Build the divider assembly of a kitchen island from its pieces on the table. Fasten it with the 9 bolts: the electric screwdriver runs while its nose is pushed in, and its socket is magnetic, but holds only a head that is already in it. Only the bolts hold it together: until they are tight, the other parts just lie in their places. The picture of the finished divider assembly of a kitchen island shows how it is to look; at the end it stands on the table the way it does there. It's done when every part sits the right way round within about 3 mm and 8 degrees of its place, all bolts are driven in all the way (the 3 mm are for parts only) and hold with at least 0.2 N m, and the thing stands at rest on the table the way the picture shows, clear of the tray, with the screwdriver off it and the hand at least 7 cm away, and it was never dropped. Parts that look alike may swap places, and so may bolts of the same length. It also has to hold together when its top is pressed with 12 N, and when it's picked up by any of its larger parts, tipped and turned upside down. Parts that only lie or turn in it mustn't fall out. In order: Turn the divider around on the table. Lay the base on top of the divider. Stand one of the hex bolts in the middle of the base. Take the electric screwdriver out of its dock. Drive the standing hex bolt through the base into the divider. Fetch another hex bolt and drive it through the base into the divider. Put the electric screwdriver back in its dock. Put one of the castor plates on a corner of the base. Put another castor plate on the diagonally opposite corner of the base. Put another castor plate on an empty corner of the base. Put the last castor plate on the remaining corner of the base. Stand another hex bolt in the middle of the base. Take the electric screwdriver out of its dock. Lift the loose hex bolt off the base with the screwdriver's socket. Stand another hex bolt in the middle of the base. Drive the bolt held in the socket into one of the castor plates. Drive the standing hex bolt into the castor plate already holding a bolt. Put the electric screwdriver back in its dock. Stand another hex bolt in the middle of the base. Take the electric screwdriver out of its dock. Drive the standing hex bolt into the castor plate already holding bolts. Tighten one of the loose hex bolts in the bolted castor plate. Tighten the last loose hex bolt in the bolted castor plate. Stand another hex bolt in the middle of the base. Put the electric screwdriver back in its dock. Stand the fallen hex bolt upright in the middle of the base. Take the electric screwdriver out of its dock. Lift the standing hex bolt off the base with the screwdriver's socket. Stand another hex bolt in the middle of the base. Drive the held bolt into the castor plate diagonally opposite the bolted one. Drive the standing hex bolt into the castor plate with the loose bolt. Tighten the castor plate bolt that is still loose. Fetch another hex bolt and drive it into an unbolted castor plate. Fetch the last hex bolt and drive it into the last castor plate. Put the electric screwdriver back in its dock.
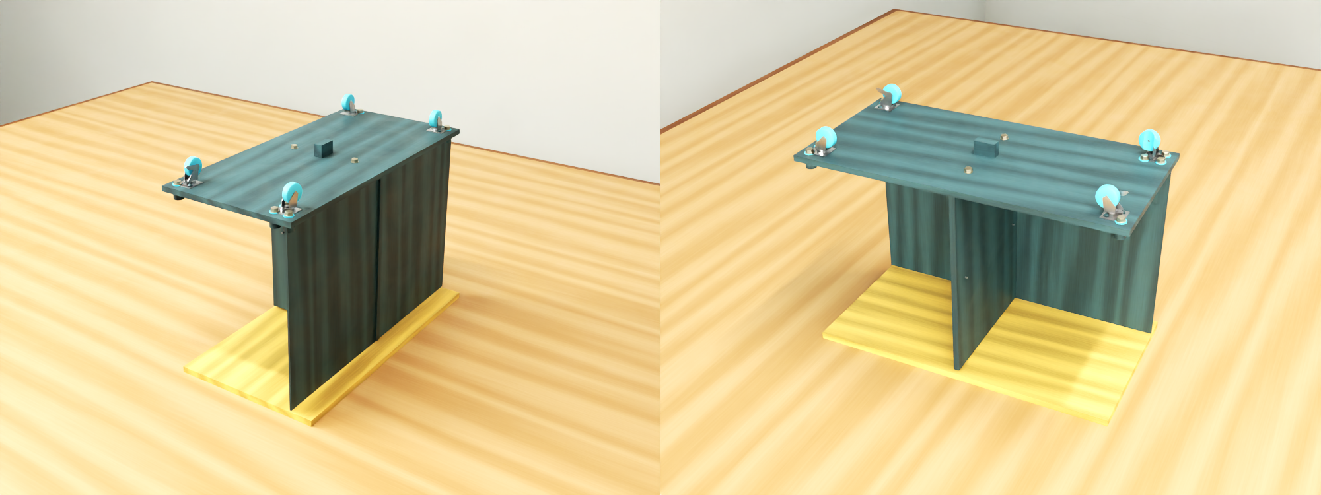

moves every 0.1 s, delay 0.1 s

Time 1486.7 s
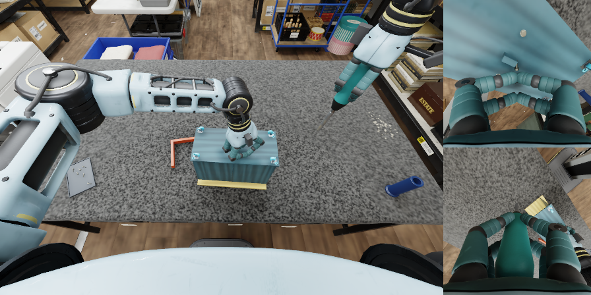C558 R571568333505600498430502429007t521489628i519512629m481507628r481490628e615538274 L518624322521597492587485546000t519506609i519494608m481494609r481506609e434552306 E500558

L505486486r500494496
L507488484e506490501
L505492487
hold
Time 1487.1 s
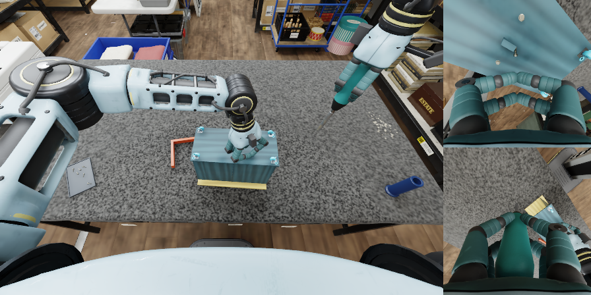C558 R571568333505600498430502429007t521489628i519512629m481507628r481490628e615538274 L520620318521597492587485546000t519506609i519494608m481494609r481506609e434549306 E500558

L500498496
hold
hold
hold
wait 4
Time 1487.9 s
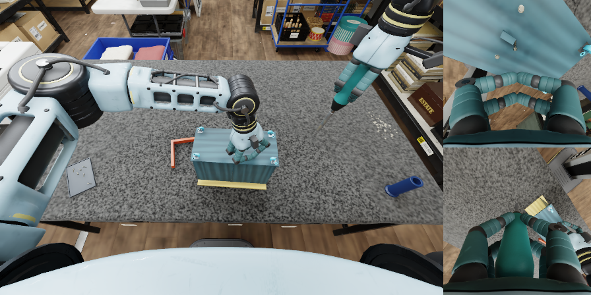C558 R571569333505600498430502429007t521489628i519512629m481507628r481490628e615538274 L520619317521597492587485546000t519506609i519494608m481494609r481506609e435548306 E500558

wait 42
L498500499500500501500
L496504502498502504500t500498498i500503497m500503497r500497497
L494508506497504508500t500503500i500498500m500498499r500502499
L493510509496505510500t500506500i500494500m500494500r500506500
L493510509496505510500
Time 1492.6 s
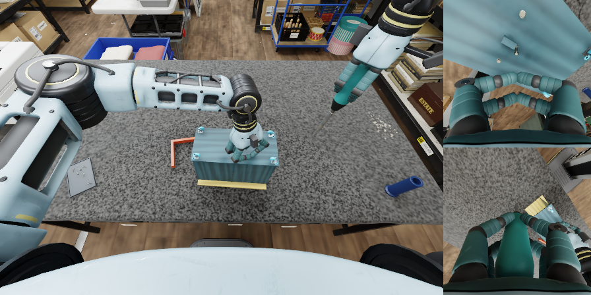C558 R571569333505600498430502429007t521489628i519512629m481507628r481490628e615538274 L519621318516598489589491545000t519507609i519493608m481493609r481507609e436549306 E500558

L495507506497504507500i500496501
hold
Lr500501500
Lt500501500
